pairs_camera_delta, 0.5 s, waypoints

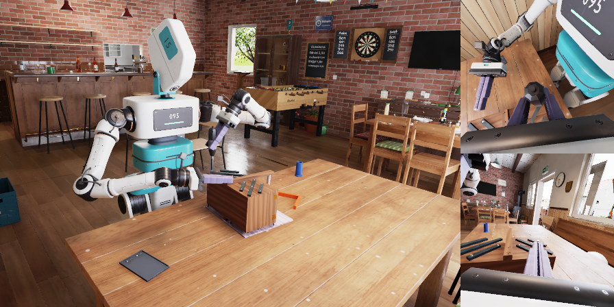R -3 104 1259, 95 6 30, 27 29 -92, 2. L -88 -36 1417, -55 84 0, -43 -29 85, 34. Base. Camera 1457, 4 -95 -30

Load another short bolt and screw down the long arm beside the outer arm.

R: position x=+0 y=+0 z=+0 grip=-2 | L: position x=+0 y=+5 z=+1 rotation rx=-0.1 ry=+0.0 rz=+0.0 grip=-10 | base forward=+0 left=+0 turn_left=+0.0
